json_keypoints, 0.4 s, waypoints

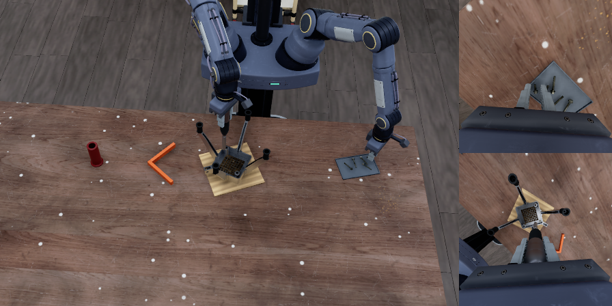R 499 -113 308, 0 -1 -100, 84 -54 0, 31. L 400 449 33, 0 0 -100, 81 -59 0, 20. Base. Camera 1623 -54 1661, -59 -2 -81, -7 100 2
{"right": {"points": [499.2, -112.6, 428.1, 477.8, -99.5, 308.0, 521.0, -126.8, 308.2]}, "left": {"points": [400.8, 449.2, 153.1, 416.3, 437.7, 33.0, 384.3, 461.1, 33.2]}, "base": [0.0, 0.0, 0.000]}

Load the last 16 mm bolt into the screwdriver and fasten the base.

{"right": {"points": [474.4, -26.3, 505.4, 466.1, -21.4, 385.4, 482.9, -32.1, 385.5]}, "left": {"points": [400.9, 449.0, 149.1, 416.4, 437.5, 29.1, 384.5, 460.9, 29.2]}, "base": [0.0, 0.3, 0.000]}
